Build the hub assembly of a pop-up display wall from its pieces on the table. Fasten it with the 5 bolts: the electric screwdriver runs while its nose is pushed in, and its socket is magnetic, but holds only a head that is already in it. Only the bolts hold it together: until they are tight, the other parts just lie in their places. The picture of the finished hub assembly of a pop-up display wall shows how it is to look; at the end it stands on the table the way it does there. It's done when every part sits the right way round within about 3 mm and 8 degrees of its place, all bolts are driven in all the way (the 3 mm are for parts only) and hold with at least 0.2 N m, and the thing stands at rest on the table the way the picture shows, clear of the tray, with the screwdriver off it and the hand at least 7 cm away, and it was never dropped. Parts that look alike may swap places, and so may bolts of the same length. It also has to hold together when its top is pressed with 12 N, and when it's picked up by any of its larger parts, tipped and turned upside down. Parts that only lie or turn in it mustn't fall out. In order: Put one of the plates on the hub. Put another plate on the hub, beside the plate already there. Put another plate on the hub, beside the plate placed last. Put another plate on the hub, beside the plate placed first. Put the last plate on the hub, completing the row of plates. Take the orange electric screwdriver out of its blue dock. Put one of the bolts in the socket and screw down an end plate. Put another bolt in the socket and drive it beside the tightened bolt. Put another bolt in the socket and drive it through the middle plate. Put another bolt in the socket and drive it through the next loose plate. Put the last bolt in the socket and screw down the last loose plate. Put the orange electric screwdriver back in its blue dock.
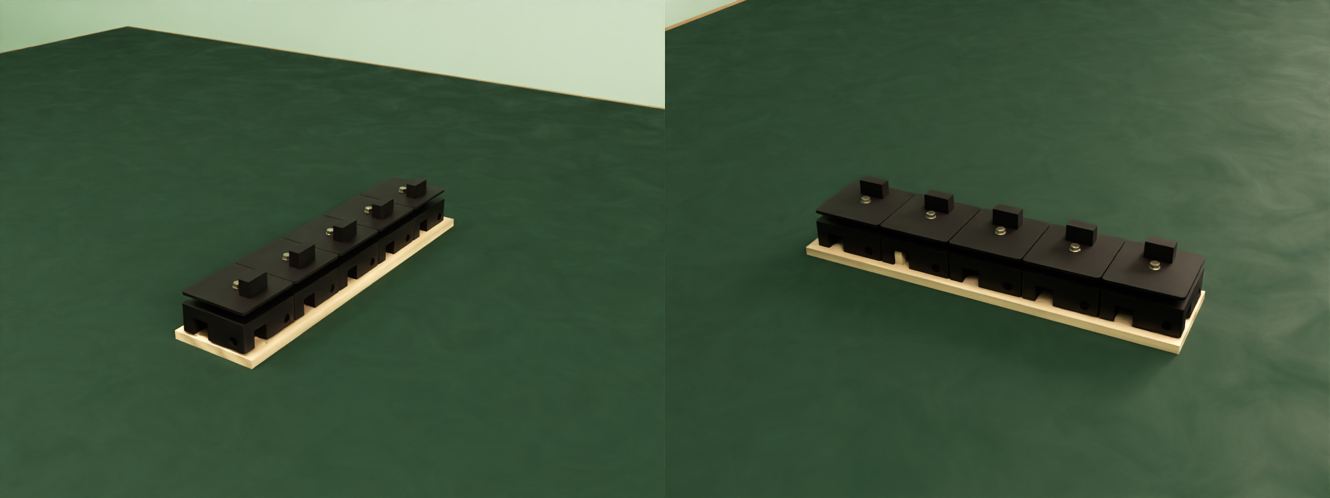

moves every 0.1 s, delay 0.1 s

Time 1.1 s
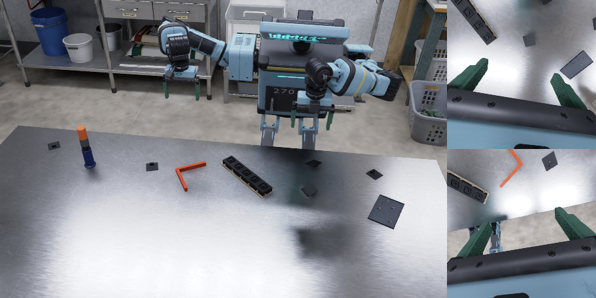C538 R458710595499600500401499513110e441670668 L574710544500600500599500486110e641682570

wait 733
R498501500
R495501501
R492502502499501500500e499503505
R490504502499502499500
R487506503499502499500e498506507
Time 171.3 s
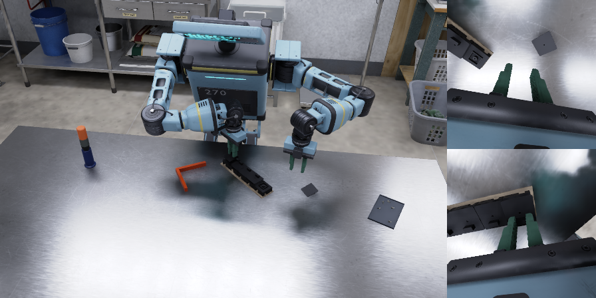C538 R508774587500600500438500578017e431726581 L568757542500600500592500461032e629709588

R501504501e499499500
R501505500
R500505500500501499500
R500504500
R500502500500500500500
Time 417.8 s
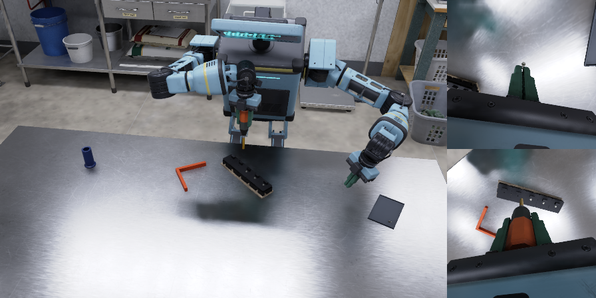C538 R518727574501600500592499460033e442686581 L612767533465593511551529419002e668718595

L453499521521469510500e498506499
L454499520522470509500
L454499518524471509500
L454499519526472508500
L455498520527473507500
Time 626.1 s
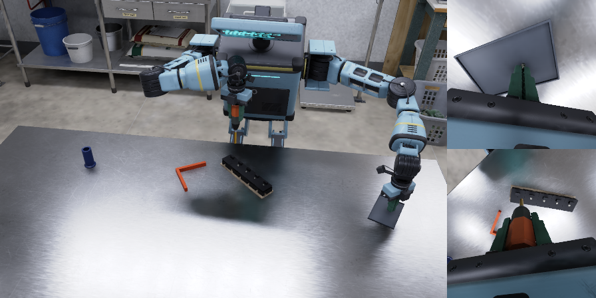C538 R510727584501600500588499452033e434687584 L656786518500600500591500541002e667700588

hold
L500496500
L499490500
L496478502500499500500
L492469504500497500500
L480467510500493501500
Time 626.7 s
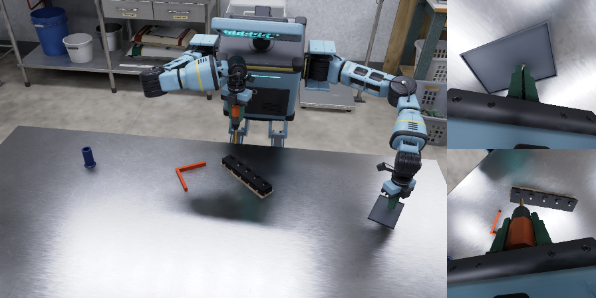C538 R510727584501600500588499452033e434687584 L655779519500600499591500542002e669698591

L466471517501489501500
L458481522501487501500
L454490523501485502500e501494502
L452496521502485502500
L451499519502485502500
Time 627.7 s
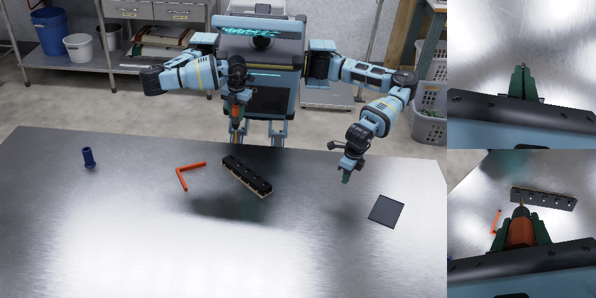C538 R510727584501600500588499452033e434686585 L611767538495600502561502579002e667694589

L451496522505490509500
L450502525507492512500
L449503524508493514500e490504489
Re500501500 L450501523509494517500
L450498522509496519500
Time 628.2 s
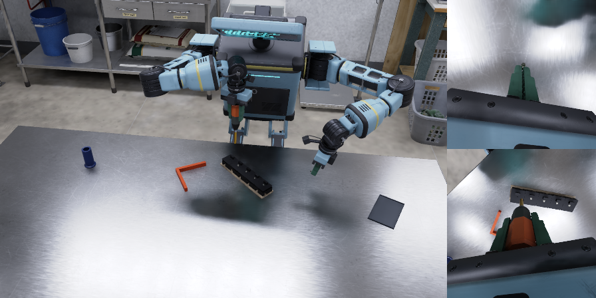C538 R510726584501600500588499452033e434686585 L581768553473596511544502590002e660696581

L449497522510497522500e494515492
Re500498500 L448493521511498524500
L449494523511499525500
L449493522510499526500
L449498523511500525500
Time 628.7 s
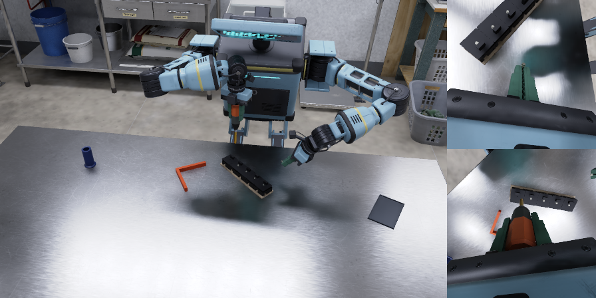C538 R510727584501600500588499452033e434687584 L553766565437573527540501592002e656706577

L449497522510500525500
L449496522509499523500
L450495520509499521500
L453495519507499517500
L458496516505499513500e473531497
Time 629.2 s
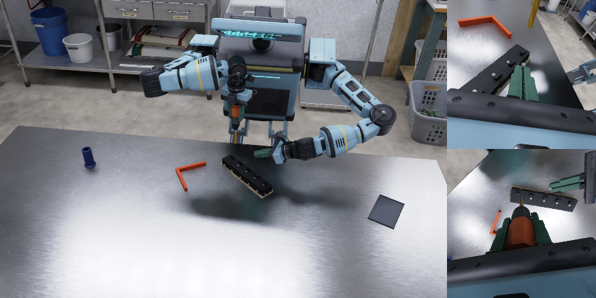C538 R510727584501600500588499452033e434687584 L528764576415538536539500592002e647724574

L465498514503499509500
L473501511
L481502508500500501500
L488502504
L495501501
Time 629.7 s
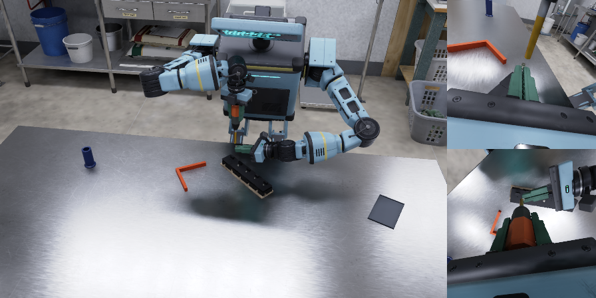C538 R510727584501600500588499452033e434687584 L510763583410524537539500592002e634735572

L499500500
hold
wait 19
R499500500
R498501499
R497503499
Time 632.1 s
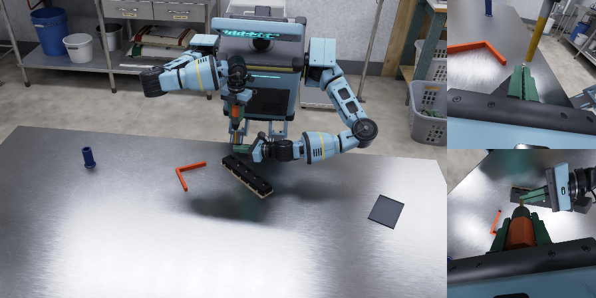C538 R510727584501600500588499452033e434687584 L509763584411524537539500592002e633735571

R497504500
R498503500
R499501500
hold
hold
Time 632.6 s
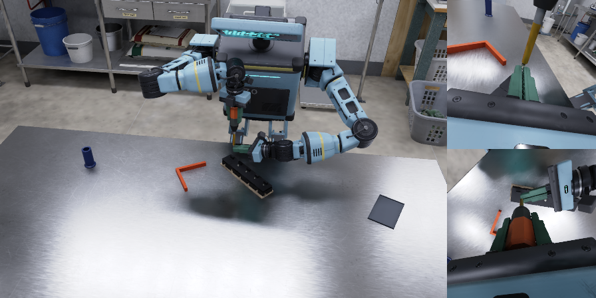C538 R508729583501600500588499452033e433688585 L509763584411524537539500592002e633735571

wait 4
R500500500
R500501500
R501502500
R501501499
R501500499
R502499499
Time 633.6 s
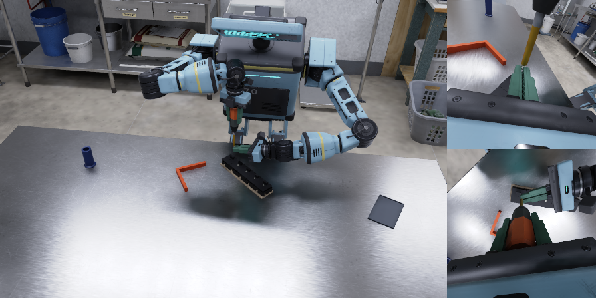C538 R508730583500600500588500452033e433689585 L509763584411525537539500592002e633735571

R502499501
hold
R499500501
R497500501
R498500500
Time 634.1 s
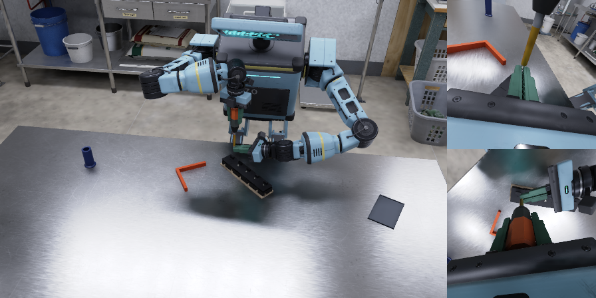C538 R509730583500600499588499452033e433689585 L509763584411525537539500592002e633735571

R501500498
hold
R502499500
hold
R500499501
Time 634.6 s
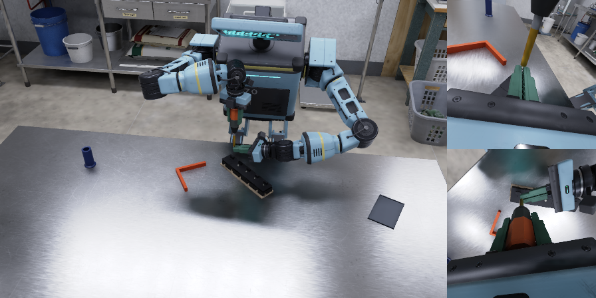C538 R509730583500600500588500452033e433689585 L509763584410524537539500592002e633735571

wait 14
R501499500500500499500
hold
hold
hold
hold
hold
hold
hold
hold
hold
hold
hold
hold
hold
L499500501500500500531
hold
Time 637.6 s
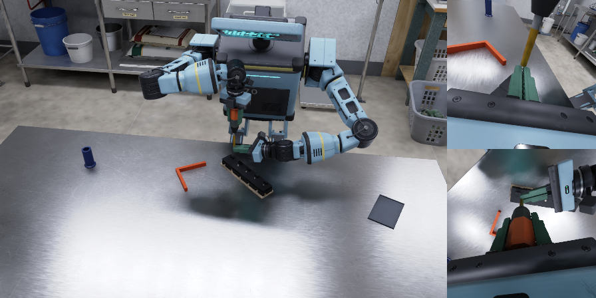C538 R509730583500600500588500452033e433689585 L509763584411524537539500592002e633735571

hold
hold
L500501500
R499500500500503501500 L499506500499500497500
R498501501500508501500 L497513502497500492500
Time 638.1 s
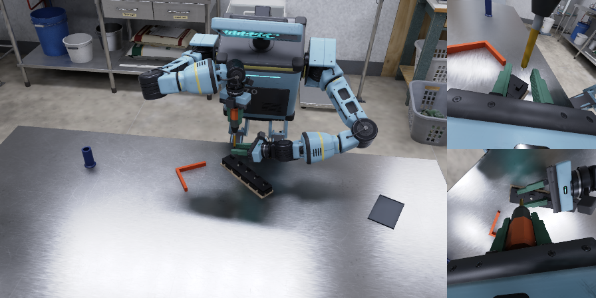C538 R509730583501600500587499451033e433689585 L508764584411526537539500592033e632734571

R498502501500514500500 L495520504495500487500
R499504500500519500500 L494524506493500484500e470453471
R499506500500522500500 L495520505494500487500
R498507501500523500500 L497513502496500491500
R499507501500523500500 L499507501498500495500
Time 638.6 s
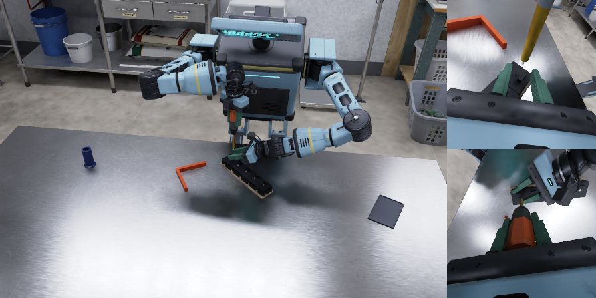C538 R508733583500600500568499427033e432690585 L506774586419547534539500592033e622719561

R500506500500523500500e498498502
R499506500500523500500 Le497495498
R498506500500523500500e497499502
R498508501501522500500
R499504500499523500500
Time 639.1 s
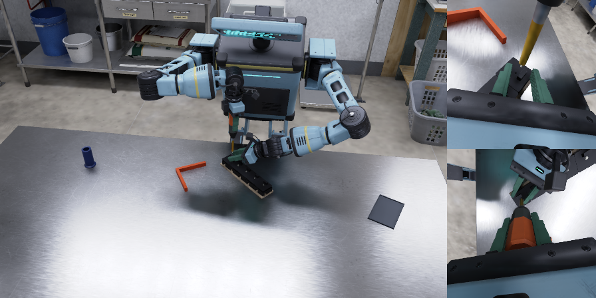C538 R507737584500600499526499403033e431690586 L506774586420550533539501592033e618713559

R498507501500523500500
R499505500500523500500
R499506500500523500500
R499506500500523500500e498499501
R499506500500520500500
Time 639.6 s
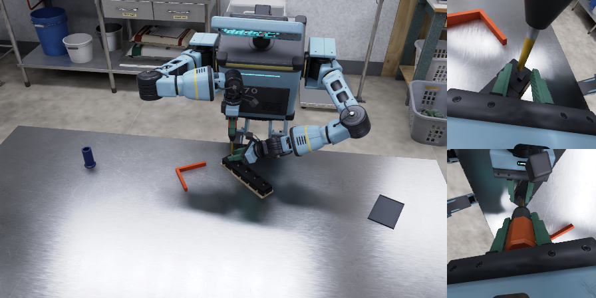C538 R506741584500600499487499401033e430691587 L506775586420550533539500592033e618713559

R499505501500517500500
R499503501500513500500
R499501500500508500500
R500500500500504500500
hold
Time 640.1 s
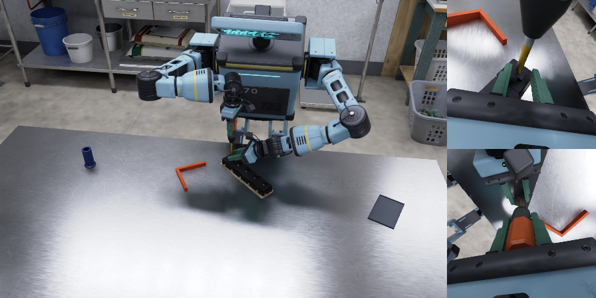C538 R506743584500600499462499407033e429692587 L506775586420550533539500592033e618713559

hold
hold
hold
hold
hold
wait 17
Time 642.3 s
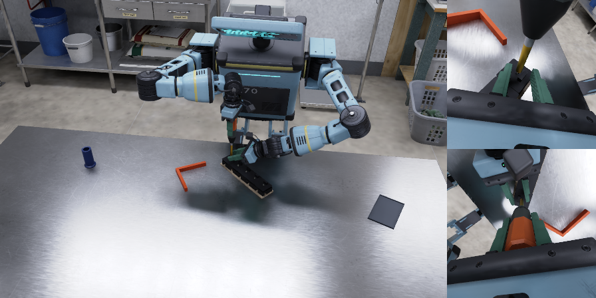C538 R506743584500600499462499408033e429692587 L506775586420550533539500592033e618713559

hold
hold
hold
hold
hold
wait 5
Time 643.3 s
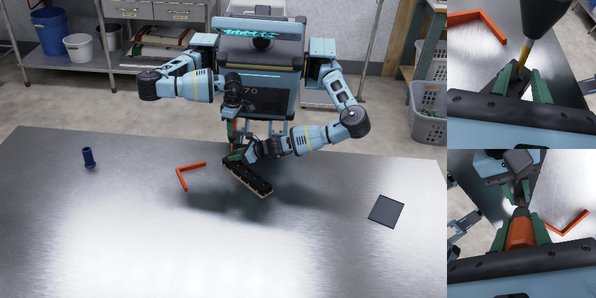C538 R506743584500600499462499408033e429692587 L506775586420550533539500592033e618713559

hold
hold
hold
hold
hold
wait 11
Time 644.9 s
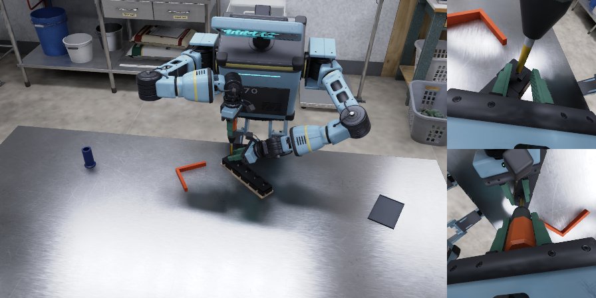C538 R506743584500600499462499408033e429692587 L506775586420550533539500592033e618713559

hold
hold
hold
hold
hold
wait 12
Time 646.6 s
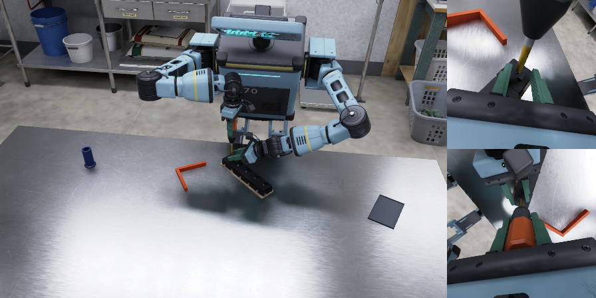C538 R506743584500600499462499408033e429692587 L506775586420550533539500592033e618713559

hold
hold
hold
hold
hold
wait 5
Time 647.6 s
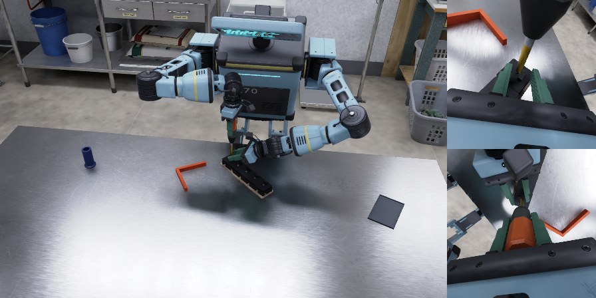C538 R506743584500600499462499408033e429692587 L506775586420550533539500592033e618713559

hold
hold
hold
hold
hold
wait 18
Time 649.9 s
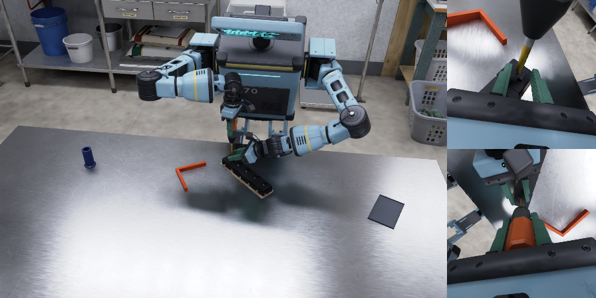C538 R506743584500600499462499408033e429692587 L506775586420550533539500592033e618713559

hold
hold
hold
hold
hold
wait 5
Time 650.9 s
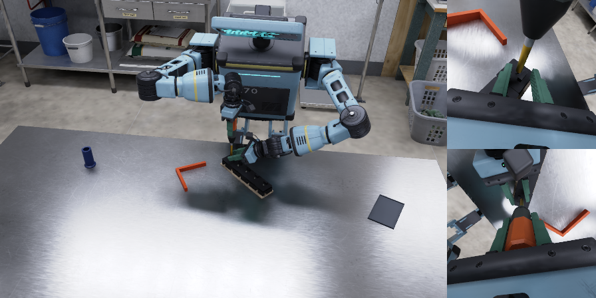C538 R506743584500600499462499408033e429692587 L506775586420550533539500592033e618713559

hold
hold
hold
hold
hold
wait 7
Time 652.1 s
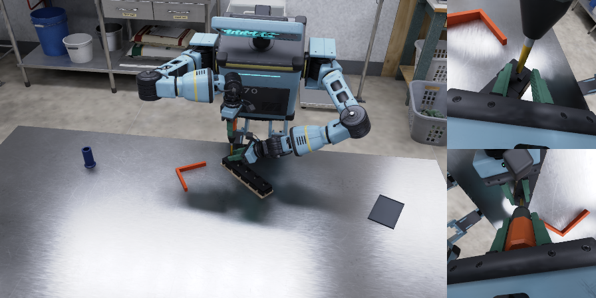C538 R506743584500600499462499408033e429692587 L506775586420550533539500592033e618713559

hold
hold
hold
hold
hold
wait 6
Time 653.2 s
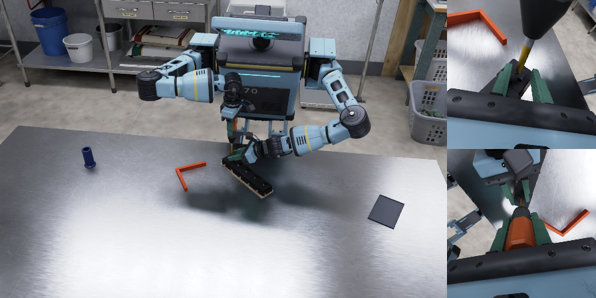C538 R506743584500600499462499408033e429692587 L506775586420550533539500592033e618713559

hold
hold
hold
hold
hold
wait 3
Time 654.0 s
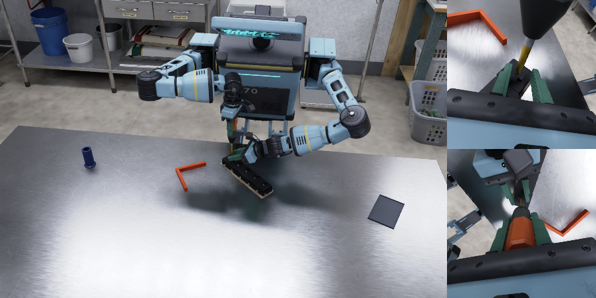C538 R506743584500600499462499408033e429692587 L506775586420550533539500592033e618713559

hold
hold
hold
hold
hold
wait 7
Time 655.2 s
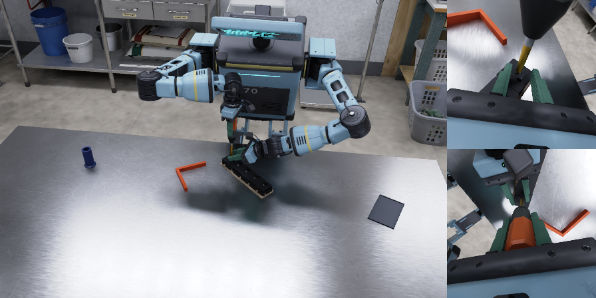C538 R506743584500600499462499408033e429692587 L506775586420550533539500592033e618713559

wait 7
R499500500
R498501500
R498502500
R498502500
R498503500
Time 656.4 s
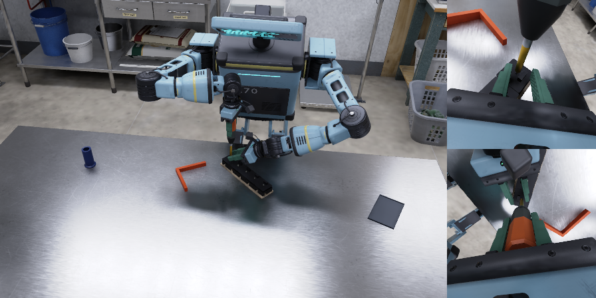C538 R505744584500600499462499408033e429692587 L506775586420550533539500592033e618713559

R499503500
R500503500
hold
hold
hold
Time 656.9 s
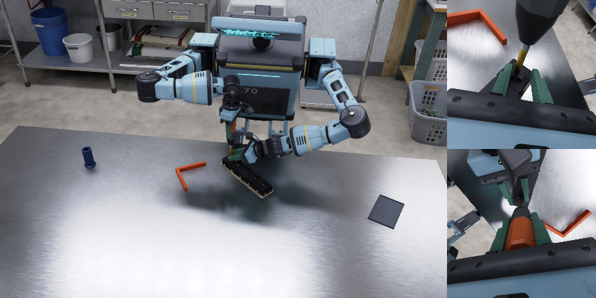C538 R505746584500600499462499408033e428693587 L506775586420550533539500592033e618713559

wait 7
R499499500
R499500500
R500501500
hold
hold
hold
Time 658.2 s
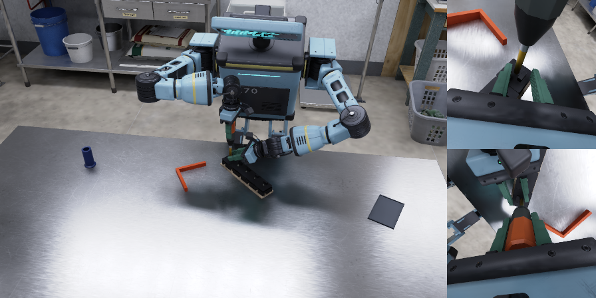C538 R505746584500600499462499408033e428694588 L506775586420550533539500592033e618713559

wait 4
R501500500
R501500501
R501501501
R501502501
R501502502
R502501502
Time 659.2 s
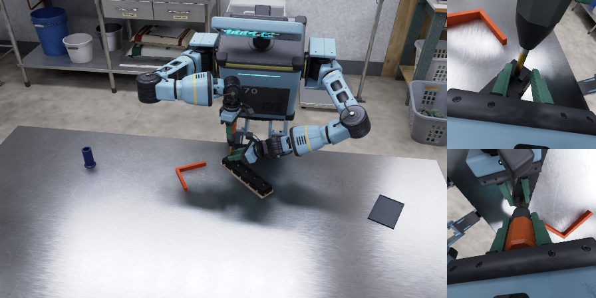C538 R505748585499600499462499408033e429694587 L506775586420550533539500592033e618713559

R501501502
R499501502
R498501502
R497502501
R498501500
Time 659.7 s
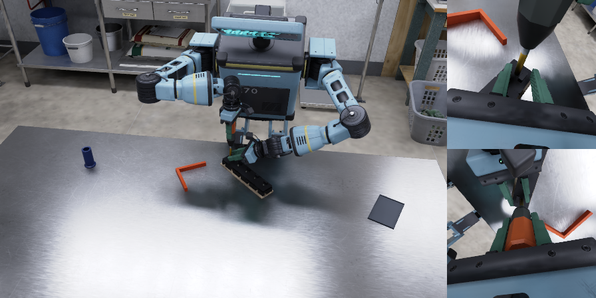C538 R505748585500600498462498408033e428694587 L506775586420550533539500592033e618713559

R498501499
R499501498
R501501498
hold
R502501500
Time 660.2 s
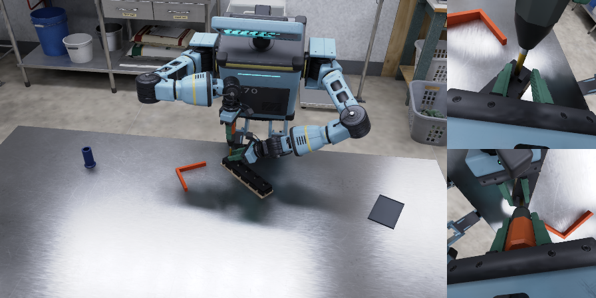C538 R505748584500600499462499408033e428695587 L506775586420550533539500592033e618713559

R502501501
R502501502
R501501503
R499501502
hold
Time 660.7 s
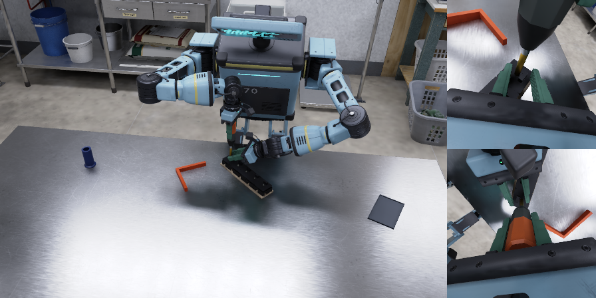C538 R505748585499600498462498408033e429694587 L506775586420550533539500592033e618713559

hold
R500501501
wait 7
R500502500
R500503499
R499503500
R499504500
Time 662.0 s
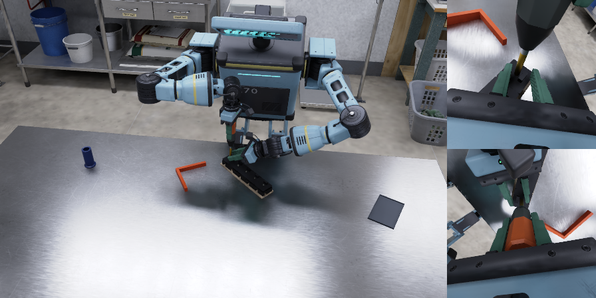C538 R505748585500600499462499408033e428695587 L506775586420550533539500592033e618713559

hold
hold
R500503500
hold
hold
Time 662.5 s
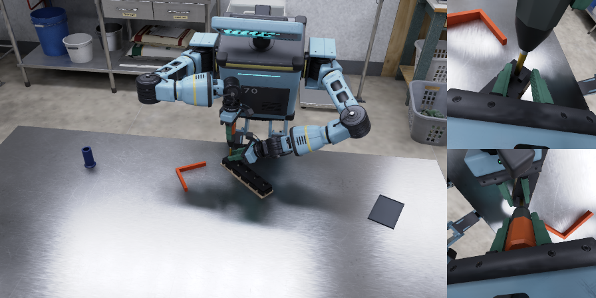C538 R505748585500600499462499408033e428695587 L506775586420550533539500592033e618713559

hold
R500503500
hold
hold
R499503500
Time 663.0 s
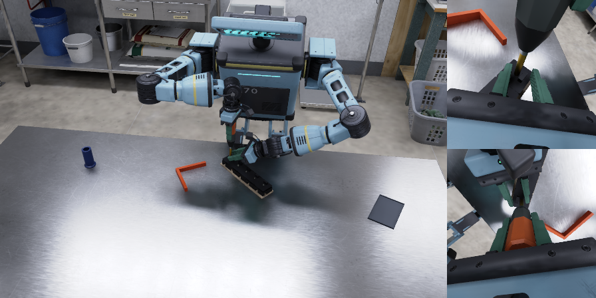C538 R505748585500600499462499407033e428695587 L506775586420550533539500592033e618713559

hold
hold
L500500500
hold
hold
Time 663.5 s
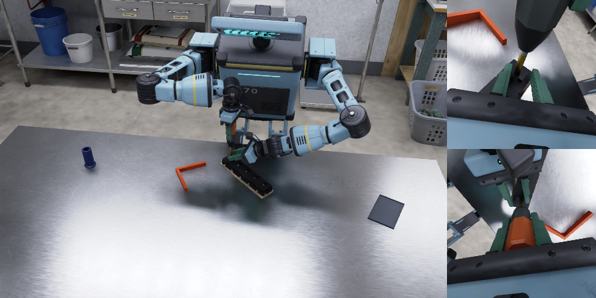C538 R505749585500600499462499407033e428695587 L506775586420550533539500592033e618713559

hold
R500503499
hold
R499503499
hold
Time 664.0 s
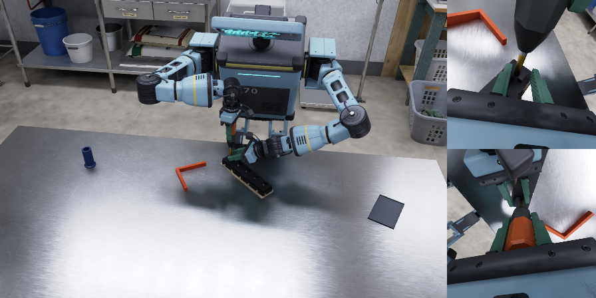C538 R505749584500600499462499407033e428695587 L506775586420550533539500592033e618713559

R499503500
hold
L500501500
R499504500
hold
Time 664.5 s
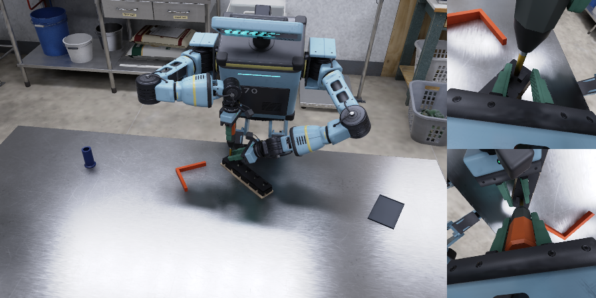C538 R505749585500600499462499407033e428695587 L506775586420550533539500592033e618713559

L501501499
hold
hold
L500501500
hold
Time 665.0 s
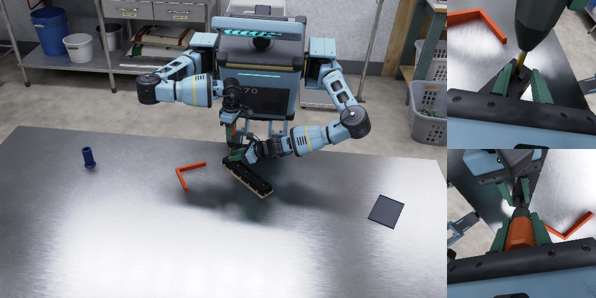C538 R505749585500600499462499407033e428696588 L506775586420550533539500592033e619714559

hold
R500504500 L501500500
L501500500500500499500
L500500500
R500501500
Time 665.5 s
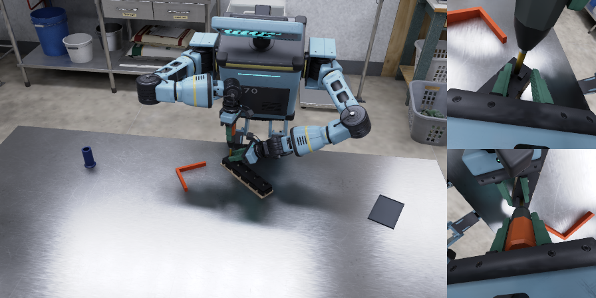C538 R505749585500600499462499407033e428696587 L506776586420551533539500592033e618713559

R500499500e500496500
hold
hold
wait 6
L500501500
hold
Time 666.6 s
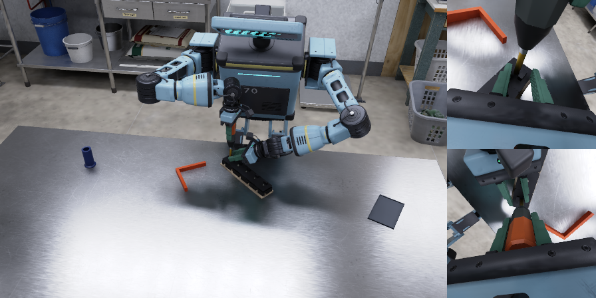C538 R505749585500600499462499407033e428694587 L506776586420551533539500592033e618713559

L499501500
L499501500
hold
L500502500
hold
